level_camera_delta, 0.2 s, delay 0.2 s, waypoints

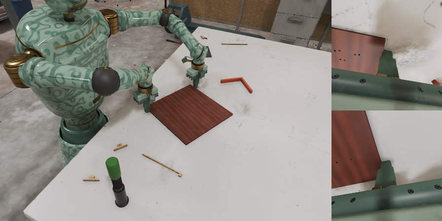R -91 779 854, 0 100 -2, -79 -1 -61, 0. L 170 779 1053, 2 100 1, 80 -2 60, 0. Base. Camera 792, 0 68 74, 100 0 0

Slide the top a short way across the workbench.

R495499505501499500500 L491500501499499503501 B500500500
